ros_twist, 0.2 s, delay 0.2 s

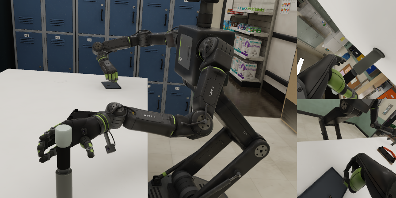R 382 -403 40, -16 -7 -98, -44 90 1, 0, tips 18 40 106, 19 53 108, 7 45 65, -10 42 58, -22 41 52. L 594 610 136, 17 98 -4, -98 17 11, 96, tips 15 13 123, 21 -105 124, 4 -106 125, -13 -107 122, -28 -105 102. Base. Camera 553 1269 507, -22 -92 -31, -98 21 7

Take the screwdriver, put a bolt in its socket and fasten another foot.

right_twist: {linear: {x: 0.000, y: 0.000, z: 0.000}, angular: {x: 0.00, y: 0.00, z: 0.00}}
right_gripper: {position: 0.000}
right_thumb: {thumb_x: 0.001, thumb_y: 0.008, thumb_z: 0.000}
right_index: {index_x: 0.000, index_y: 0.000, index_z: 0.000}
right_middle: {middle_x: 0.000, middle_y: 0.000, middle_z: 0.000}
right_ring: {ring_x: 0.000, ring_y: 0.000, ring_z: 0.000}
right_little: {little_x: 0.000, little_y: 0.000, little_z: 0.000}
left_twist: {linear: {x: 0.000, y: 0.000, z: 0.000}, angular: {x: 0.00, y: 0.00, z: 0.00}}
left_gripper: {position: 0.096}
left_thumb: {thumb_x: 0.000, thumb_y: 0.000, thumb_z: 0.000}
left_index: {index_x: 0.000, index_y: 0.000, index_z: 0.000}
left_middle: {middle_x: 0.000, middle_y: 0.000, middle_z: 0.000}
left_ring: {ring_x: 0.000, ring_y: 0.000, ring_z: 0.000}
left_little: {little_x: 0.000, little_y: 0.000, little_z: 0.000}
cmd_vel: {linear: {x: 0.000, y: 0.000}, angular: {z: 0.00}}
